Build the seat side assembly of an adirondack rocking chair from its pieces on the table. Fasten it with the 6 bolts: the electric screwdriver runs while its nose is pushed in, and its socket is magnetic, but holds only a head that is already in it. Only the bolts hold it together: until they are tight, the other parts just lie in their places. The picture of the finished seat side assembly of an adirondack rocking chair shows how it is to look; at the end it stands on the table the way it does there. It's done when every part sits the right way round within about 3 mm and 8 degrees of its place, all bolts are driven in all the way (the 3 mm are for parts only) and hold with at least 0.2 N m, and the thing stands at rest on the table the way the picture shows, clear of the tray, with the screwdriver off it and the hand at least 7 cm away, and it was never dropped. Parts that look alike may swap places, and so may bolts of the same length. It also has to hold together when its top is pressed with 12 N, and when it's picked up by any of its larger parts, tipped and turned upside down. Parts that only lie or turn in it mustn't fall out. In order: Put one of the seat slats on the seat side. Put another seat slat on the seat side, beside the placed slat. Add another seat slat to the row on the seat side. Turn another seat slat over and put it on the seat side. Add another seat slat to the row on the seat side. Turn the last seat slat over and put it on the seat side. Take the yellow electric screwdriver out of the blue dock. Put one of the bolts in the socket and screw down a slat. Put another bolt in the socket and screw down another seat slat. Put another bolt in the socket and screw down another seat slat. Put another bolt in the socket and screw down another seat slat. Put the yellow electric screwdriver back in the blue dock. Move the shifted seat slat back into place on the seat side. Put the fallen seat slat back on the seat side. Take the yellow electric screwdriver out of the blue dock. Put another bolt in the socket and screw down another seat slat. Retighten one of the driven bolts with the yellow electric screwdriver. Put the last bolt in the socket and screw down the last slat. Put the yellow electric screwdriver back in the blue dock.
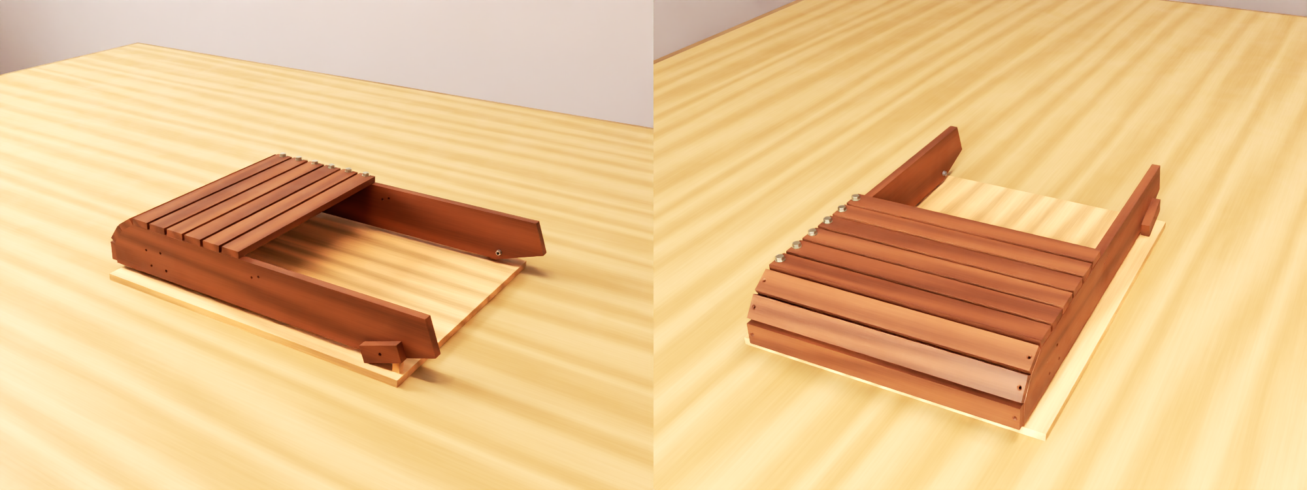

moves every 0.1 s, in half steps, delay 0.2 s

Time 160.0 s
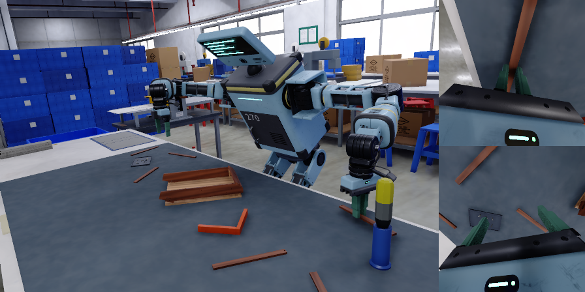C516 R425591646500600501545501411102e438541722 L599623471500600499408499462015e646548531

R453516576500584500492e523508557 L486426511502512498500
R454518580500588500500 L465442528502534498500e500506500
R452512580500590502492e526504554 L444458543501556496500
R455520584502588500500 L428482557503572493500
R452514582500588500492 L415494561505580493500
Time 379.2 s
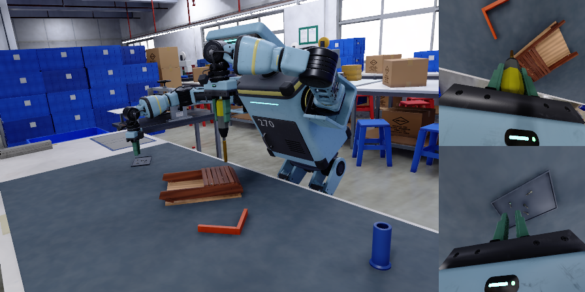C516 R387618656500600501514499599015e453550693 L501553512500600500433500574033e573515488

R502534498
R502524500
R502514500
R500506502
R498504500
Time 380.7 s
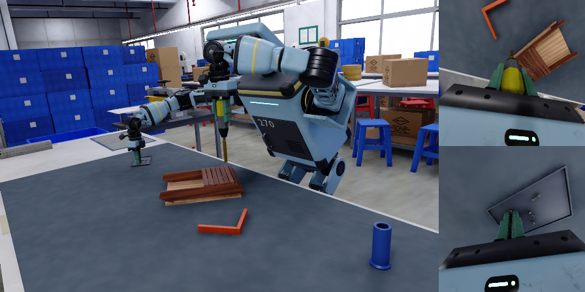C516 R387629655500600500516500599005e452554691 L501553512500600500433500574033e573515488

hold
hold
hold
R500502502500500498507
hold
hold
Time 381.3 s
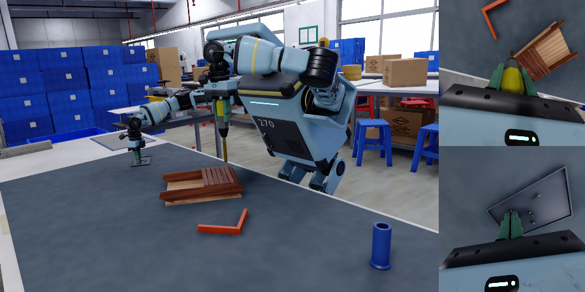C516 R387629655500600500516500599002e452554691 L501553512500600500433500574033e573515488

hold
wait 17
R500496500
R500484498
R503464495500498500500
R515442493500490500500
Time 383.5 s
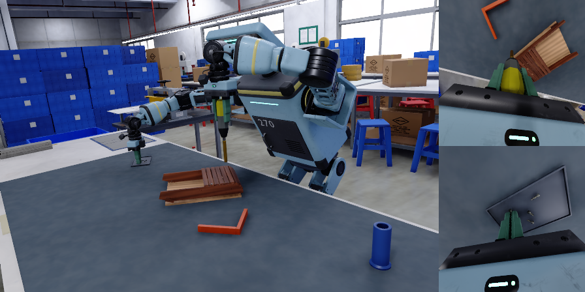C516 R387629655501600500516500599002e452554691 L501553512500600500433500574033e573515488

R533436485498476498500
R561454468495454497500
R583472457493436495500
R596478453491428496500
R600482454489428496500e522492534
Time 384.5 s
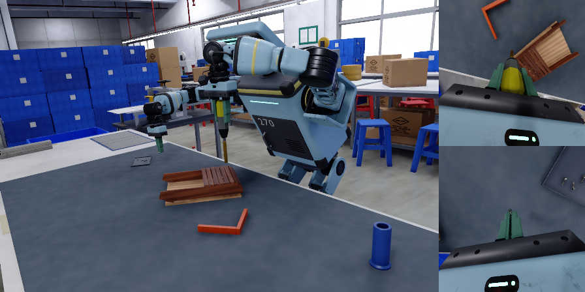C516 R423610637508599491429511569002e461549706 L501553512500600500433500575033e572515488

R586486436479436496500
R584490424476440495500
R576492418472446496500e480496472
R572490415470452494500
R567488414468458493500
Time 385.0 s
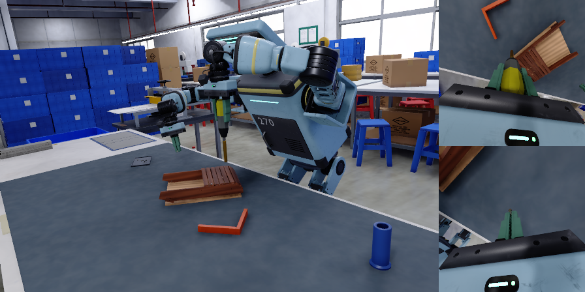C516 R448608620518596480403521513002e460549706 L501553512500600500433500574033e573514488

R564492406465462491500
R558496401463468490500e475512450
R551494397461476488500
R547494396460480486500
R545496394462484484500
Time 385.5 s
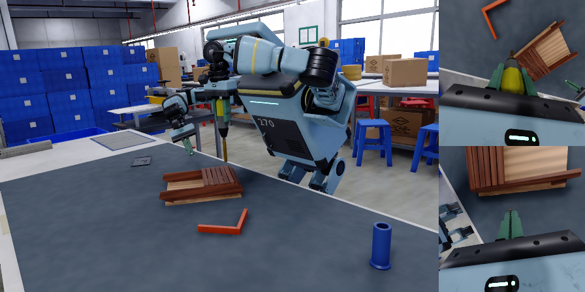C516 R465605595536585461408525470002e453550694 L501553512500600500433500575033e572515488

R541498395462488484500e482536436
R537496396460490484500
R535494396460490484500
R534496394458490485500
R534498392458492487500
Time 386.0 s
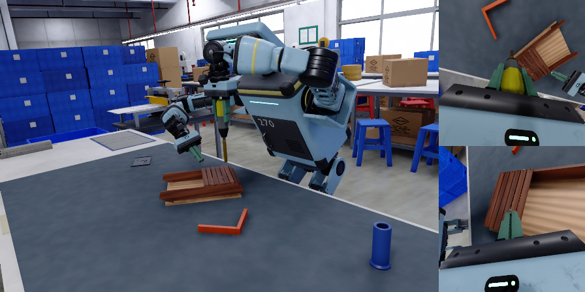C516 R478604566554560441418523448002e448560677 L501553512500600500433500574033e572515488

R533496390458494487500
R532494393458496487500
R534496401460498486500e536582419
R535496406463498488500
R536498412469500490500
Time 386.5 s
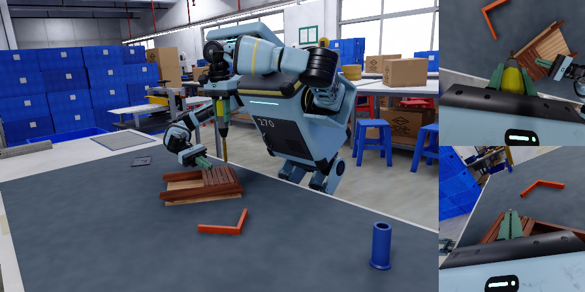C516 R487602537565526429425510435002e452581656 L501553512500600500433500574033e572515488

R538500422478502493500
R540504432487502497500
R537504443
R530502461
R522500477500500500500
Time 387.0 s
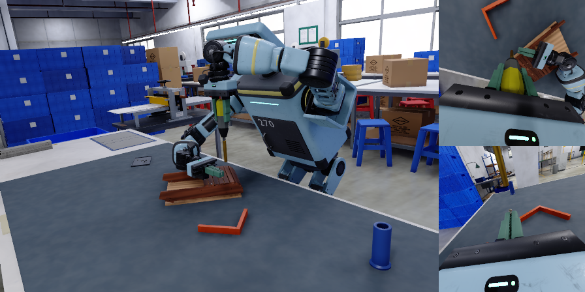C516 R499602515567506426426500433002e465597633 L501553512500600500433500574033e572515488

hold
R502502498
hold
hold
hold
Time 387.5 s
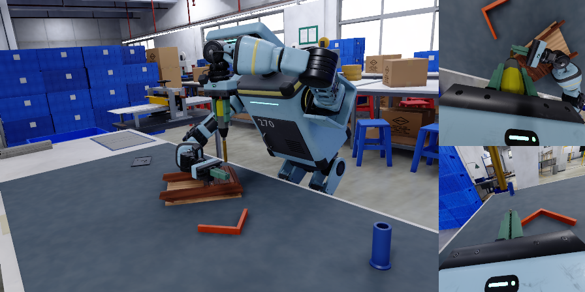C516 R502602512567506426426500433002e466597630 L501553512500600500433500575033e572515488

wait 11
L500500500
L500510500
L500522500
L502528500
L502526500
L500520500
L500512500
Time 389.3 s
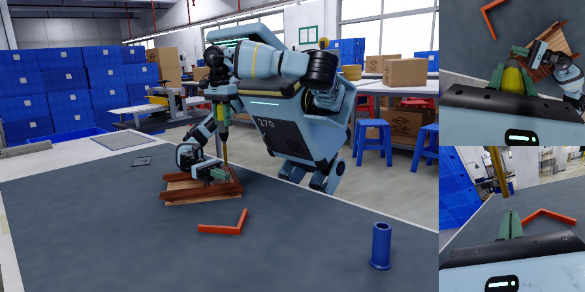C516 R502602512567506426426500433002e466597630 L501557512500600500433500574033e573517487

L500508500
R500498500 L500504500
hold
L502500502
L502502502
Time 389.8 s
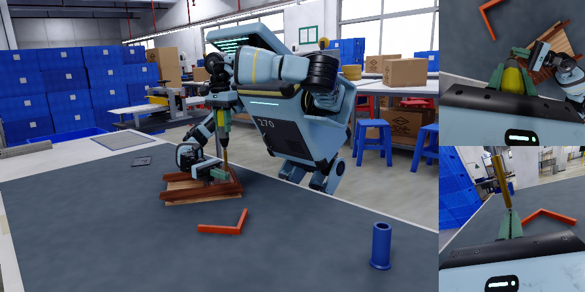C516 R502602512567506426426500433002e466597629 L501561512500600500433500574033e573519486

L500506500
L500508500
L500510500
L500512500
R500494500498500498507 L500512502
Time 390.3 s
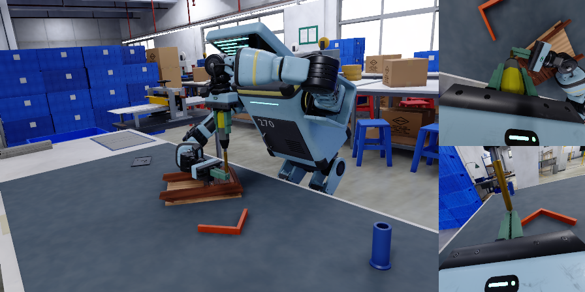C516 R502602512567506426426500433002e466597630 L501563512500600500433500575033e573520485

hold
R500494500498500498507 L500504502
L500498500
L500494500e499492504
L500496500
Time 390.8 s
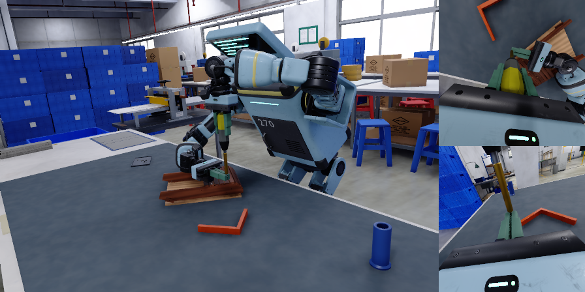C516 R502603512567506426426500433002e466597630 L501564512499600500433500574033e573521485

hold
hold
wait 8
L502494500
L502484502
L502470502
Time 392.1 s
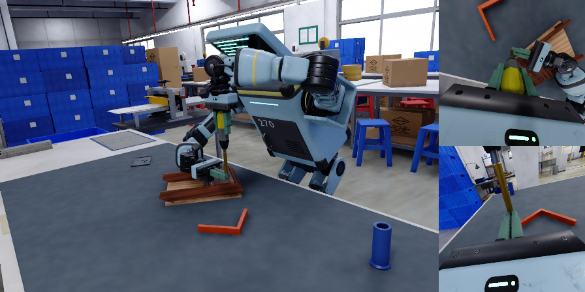C516 R502602512567505426426500433002e466597630 L501563512500600500433500575033e573520486

L501456504
L501454504
L500464500
L500478498
hold
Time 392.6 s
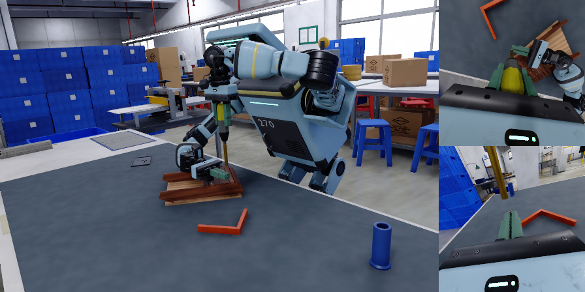C516 R502602512567505426426500433002e466597630 L502555513500600500433500574033e573516487

hold
hold
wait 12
L500500502
L500510502
L498522500e502504498
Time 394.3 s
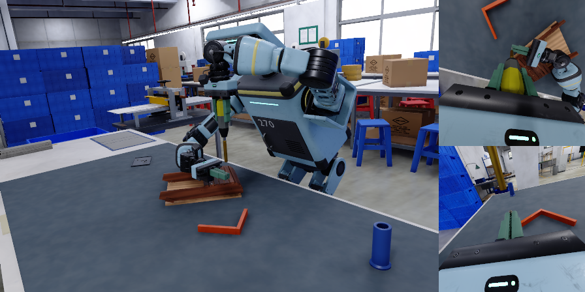C516 R502602512567505426426500433002e466597630 L502553512500600500433500574033e572516488

L498532498
L498532498
L500526500
L500518500
L500510500
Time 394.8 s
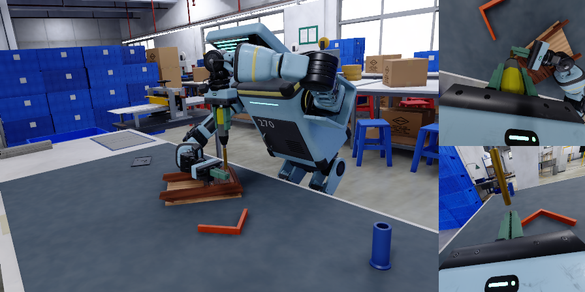C516 R502602512567505426426500433002e466597630 L501561512500600500433500574033e573519486

L502504500
L502502500
L500502500
L500504500
L500506500
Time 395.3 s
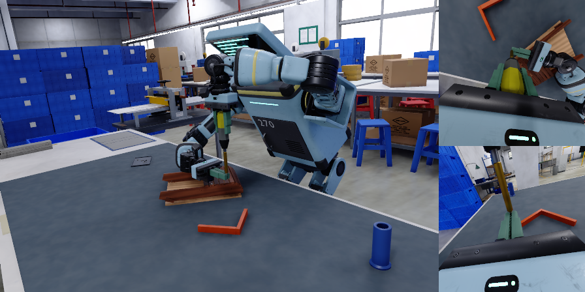C516 R502602512567505426426500433002e466597630 L501563512500600500433500575033e573520486

L502508500
L502510500
L502510500
L500510500
hold
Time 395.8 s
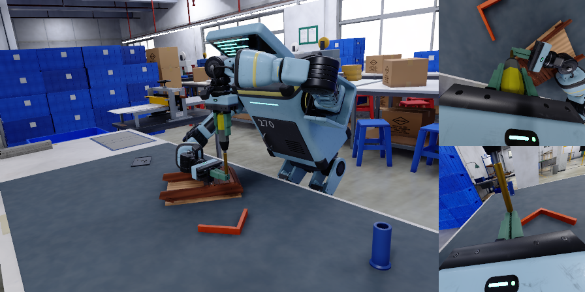C516 R502603512567506426426500433002e466597630 L501564512500600500433500574033e573520485

L500506502500500498500
L500498500
L500492500
hold
hold
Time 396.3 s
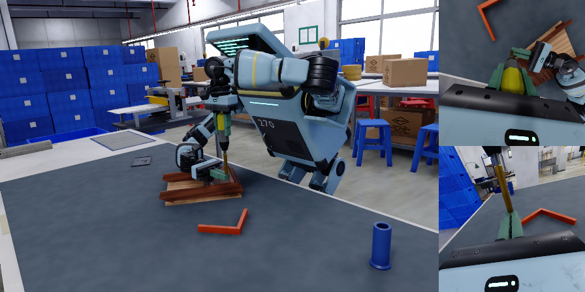C516 R502602512567505426426500433002e466597630 L501564512500600500433500574033e573520485

hold
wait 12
R500498500500500500514
R500498500500500500510
hold
L500498500
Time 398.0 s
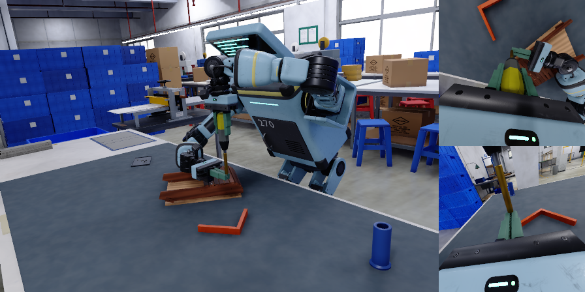C516 R502602512567505426426500433006e466597630 L501564512500600500433500574033e573520485

R500500502
R497500507 L500494500
R492500512 L500488500
R484500520 L500476500
R475498528 L500470500
R476498530 L500478502
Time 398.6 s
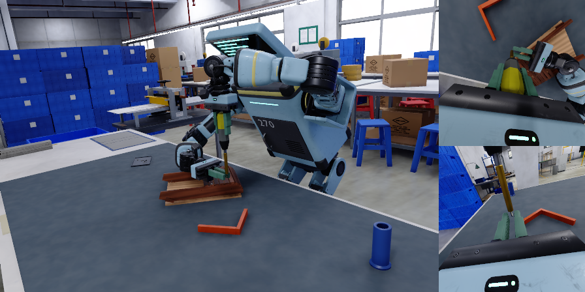C516 R501602513567505426426500433012e466597631 L501563512500600500433500574033e572520486

R479498527500500500503 L500490502
R486502540505500505500e477482538 L494496510e495490505
R486508560513498512497 L486498521
R486512579516496515500 L474512542
R487516589518496517500 L464534559
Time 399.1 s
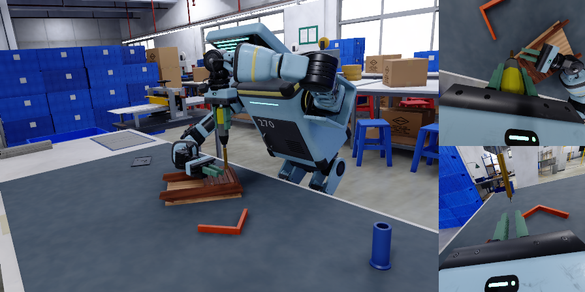C516 R495602523567509426426500433015e459593643 L500559513500600500433500574033e571517487

R487512593518496519497 L459544566
R490510594518496519500 L462546561e451508527
R488510595520494518497 L476540542
R486510597521494520500 L490534521
R489512588518494519506e490446566 L497518507
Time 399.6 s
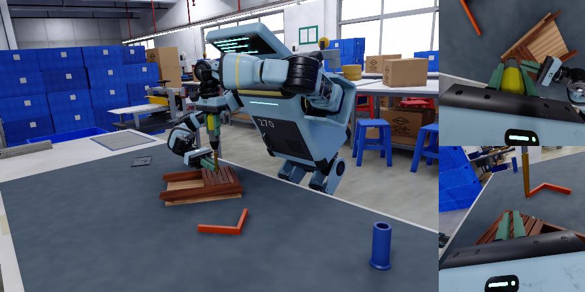C516 R492606548565532432428499431002e451580664 L491569528501600500433501574033e558520493

R490514578518494515500 L500506502
R493520551512496510500
R497524523
R501518504
hold
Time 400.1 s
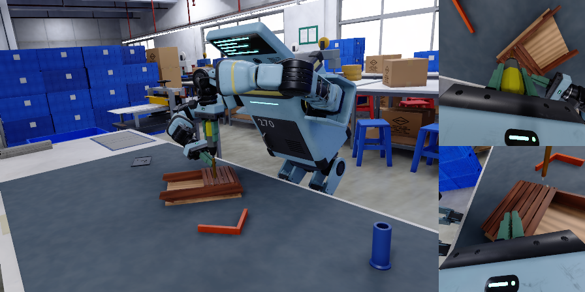C516 R489609567562550440430500428004e450571676 L490573530500600500433500574033e558521493

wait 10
R500500502
hold
hold
L500498500
L500500500
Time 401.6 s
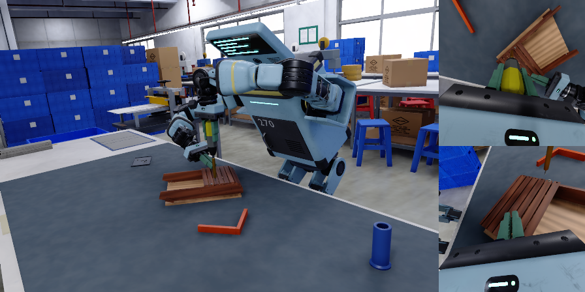C516 R489611567563550440431500428004e451572676 L490573530500600500433500574033e558521493

L500502502
L501504504
L503504503
L503504503
L504502501
L504500501
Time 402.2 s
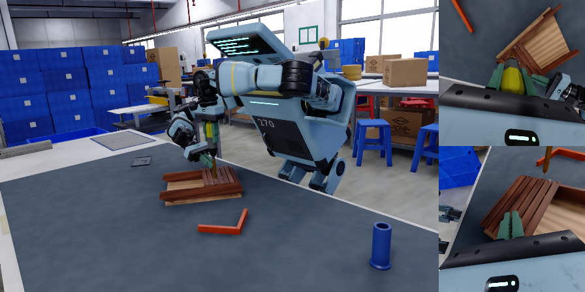C516 R489611567563550440431500428004e451572676 L490575531500600500433500574033e558522493

L504500501
L502502502
L500502500
L500502500
L500502500
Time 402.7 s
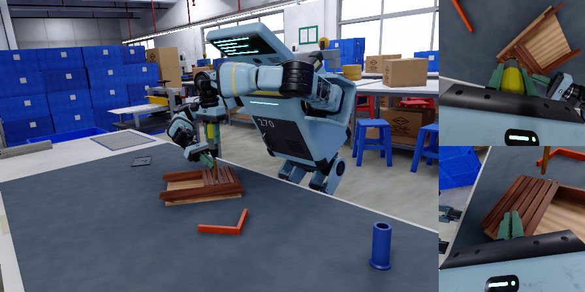C516 R489611567563550440431500428004e451572676 L491576531500600500433500574033e558522493

L502502500
hold
L502500498
hold
L500502500
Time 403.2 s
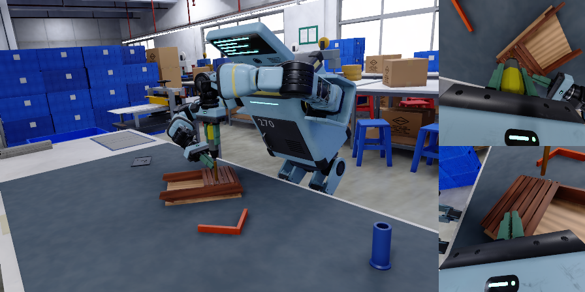C516 R489611567563550440431500428004e451572676 L491577531500600500433500574033e558523492

L500504502
L500504500
L500502500
L500502500
L502502502
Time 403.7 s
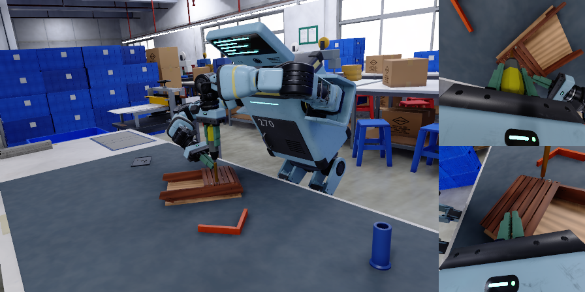C516 R489611567563550440431500428004e451572676 L491578531500600500433500574033e558523492

L500500502
L500500500
L498502500
hold
L500498500
hold
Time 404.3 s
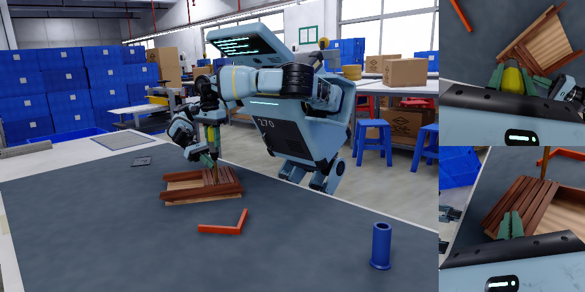C516 R489611567563550440431500428004e451572676 L491578531500600500433500574033e558524492

hold
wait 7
R500502500
R500506500
R500510500 L500500500
R500508500 L500502500
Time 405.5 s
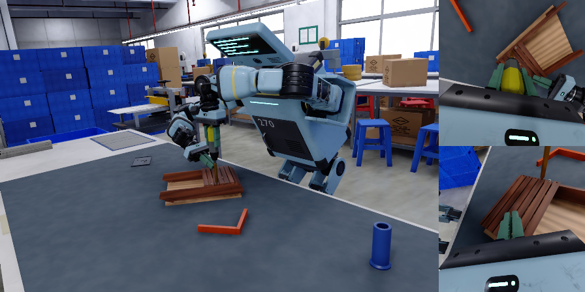C516 R489611567563550440431500428004e451572676 L491578531500600500433500574033e558524492

R500506500
R500504500
R498504500
R498504500
hold
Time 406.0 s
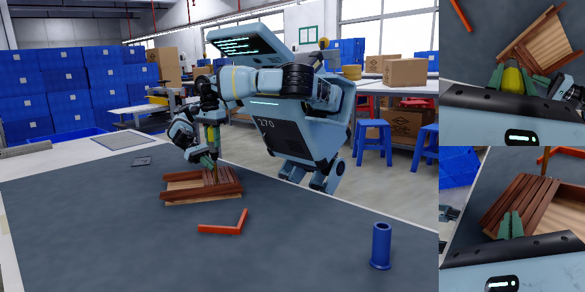C516 R489613567563550440431500428004e451573676 L491578531500600500433500574033e558524492

R500504500
R500506500
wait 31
L498504500
L498506500
L500510498
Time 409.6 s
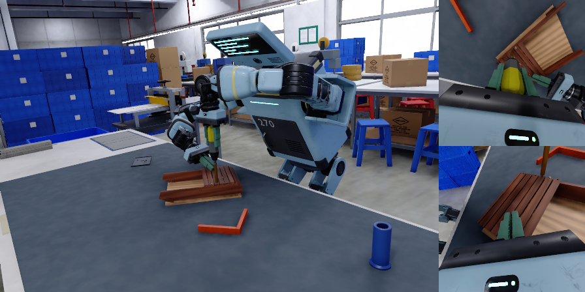C516 R489614567563549440431500428004e451574676 L491578531500600500433500574033e558524492

R498506500 L500510498
L500512498
L498512500
L498512500
hold
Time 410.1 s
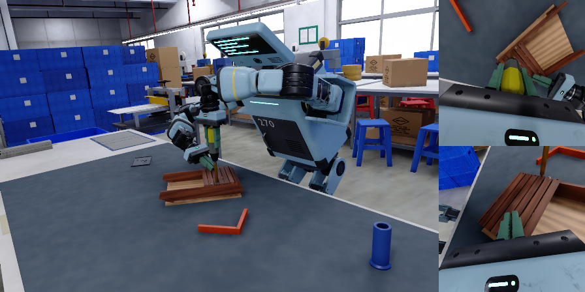C516 R488614567563550440431500428004e451574676 L491579531500600500433500574033e558525492

hold
hold
hold
hold
hold
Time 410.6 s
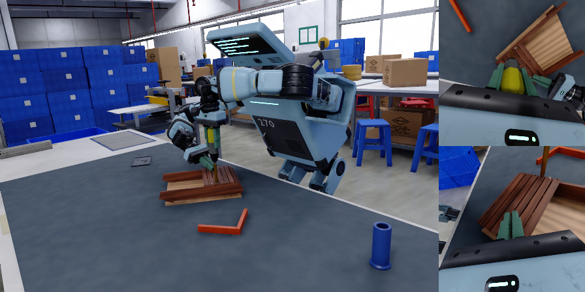C516 R488614567563549440431500428004e451574676 L491580531500600500433500574033e558525492

hold
L500512500
hold
hold
hold
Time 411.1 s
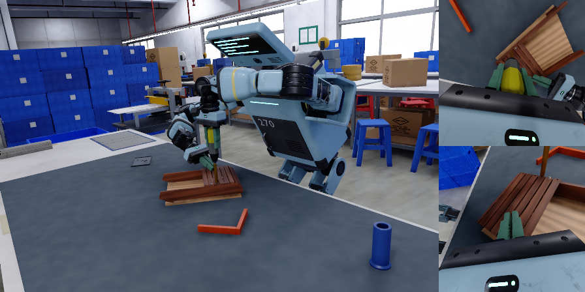C516 R488614567563549440431500428004e451574676 L491580531500600500433500574033e558525492

hold
hold
hold
hold
L500510498
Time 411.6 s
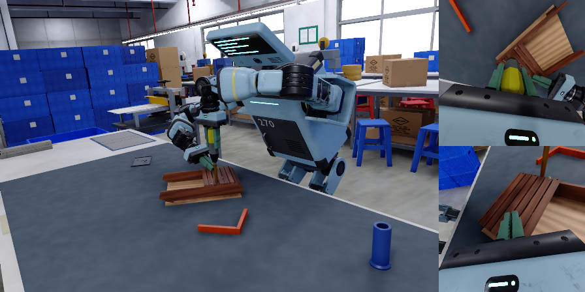C516 R488614567563549440431500428004e451574676 L491580531500600500433500574033e558525492

L500512498
hold
hold
hold
hold
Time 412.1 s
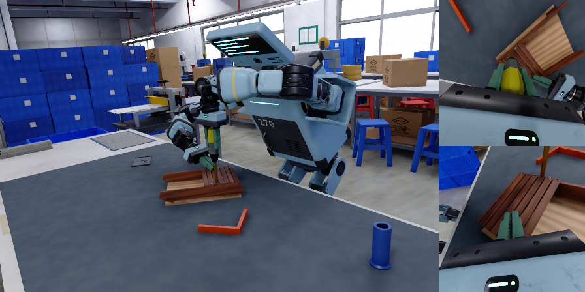C516 R488614567563549440431500428004e451574676 L491580531500600500433500574033e558525492

L502512500
hold
hold
L500510498
hold
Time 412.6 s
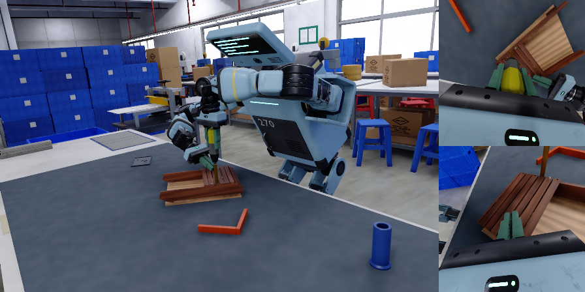C516 R488614567563549440431500428004e451574676 L491580531499600500433500574033e558525492

hold
L500510500
hold
hold
hold
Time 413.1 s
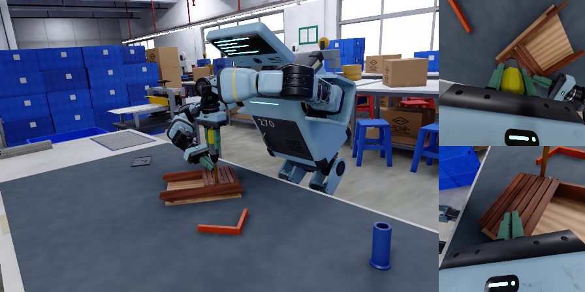C516 R488614567563549440431500428004e451574676 L491580531500600500433500574033e558525492

L500510500
hold
L500512500
hold
hold
